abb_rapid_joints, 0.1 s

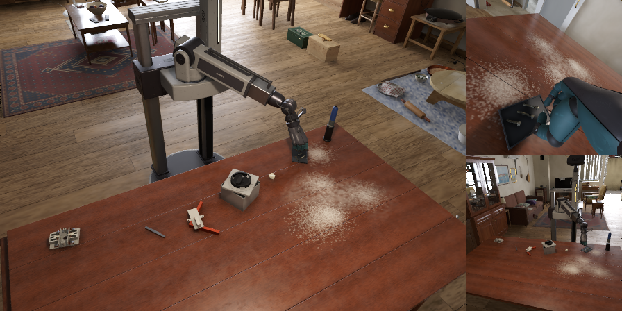R joints -35 74 82 -17 -47 47, 579 353 818, -11 12 -99, 99 -1 -12, 3, tips 18 32 104, 19 63 105, 7 36 86, -9 31 78, -19 32 70. Torso joints 678. Base. Camera 1560 -610 1919, -65 38 -66, 48 88 3
MoveAbsJ [-35.2,74.4,82.2,-17.2,-47.4,47.5], vmax, fine, tool0;
g_MoveTo 2.6;
Set_thumb [17.9,32.0,104.1];
Set_index [18.6,62.9,104.7];
Set_middle [6.6,36.2,86.4];
Set_ring [-8.9,31.5,78.2];
Set_little [-18.5,32.5,70.0];
Set_torso [677.9];
Set_base [0.0,0.0,0.0];

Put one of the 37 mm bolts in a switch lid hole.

MoveAbsJ [-35.1,73.7,84.1,-15.9,-46.0,44.5], vmax, fine, tool0;
g_MoveTo 1.9;
Set_thumb [17.9,33.0,104.1];
Set_index [18.6,61.9,104.7];
Set_middle [6.5,35.6,86.1];
Set_ring [-9.2,31.6,77.3];
Set_little [-17.8,32.9,70.3];
